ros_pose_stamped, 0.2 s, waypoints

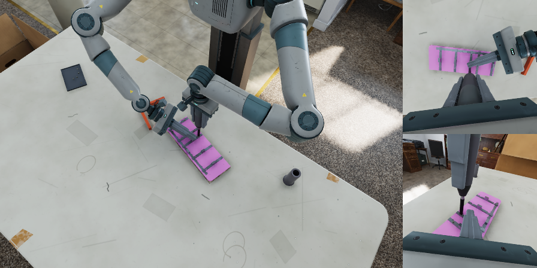R 476 181 47, -23 84 -48, 96 26 1, 0. L 445 191 146, -1 0 -100, -1 -100 0, 37. Base. Camera 890 502 1056, -39 -26 -88, -60 80 3
right_pose: {position: {x: 0.4760, y: 0.1812, z: 0.0471}, orientation: {x: -0.522, y: -0.686, z: -0.310, w: 0.402}}
right_gripper: {position: 0.0000}
left_pose: {position: {x: 0.4447, y: 0.1909, z: 0.1459}, orientation: {x: 1.000, y: -0.003, z: -0.004, w: 0.001}}
left_gripper: {position: 0.0371}
base: {forward: 0.0000, left: 0.0000, turn_left: 0.000}

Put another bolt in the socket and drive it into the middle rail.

right_pose: {position: {x: 0.4758, y: 0.1804, z: 0.0413}, orientation: {x: -0.525, y: -0.688, z: -0.305, w: 0.398}}
left_pose: {position: {x: 0.4451, y: 0.1912, z: 0.1469}, orientation: {x: 1.000, y: -0.003, z: -0.004, w: 0.000}}
left_gripper: {position: 0.0004}
base: {forward: 0.0000, left: 0.0001, turn_left: 0.000}
